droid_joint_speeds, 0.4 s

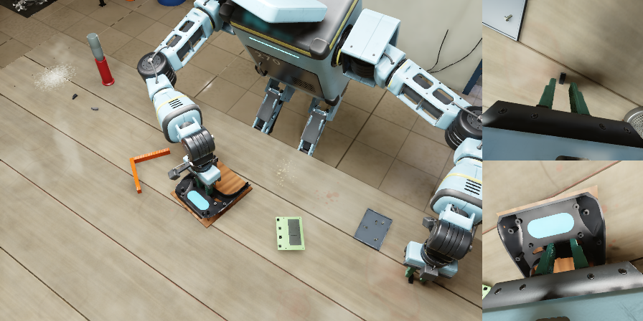R joints 107 9 -85 76 -104 89 78, 546 -1 28, 0 1 -100, -20 -98 -1, 30. L joints 92 79 -68 75 87 -82 10, 460 628 38, 0 0 -100, -26 97 0, 27. Torso joints 353. Base. Camera 1034 471 1062, -49 -34 -80, -56 83 -1

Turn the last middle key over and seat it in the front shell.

[0.00, 0.00, 0.00, 0.00, 0.00, 0.00, 0.00, 0.73, -0.06, -0.01, -0.02, 0.00, 0.00, 0.08, 0.01, 0.77, 0.000, 0.000, 0.000, 0.000]
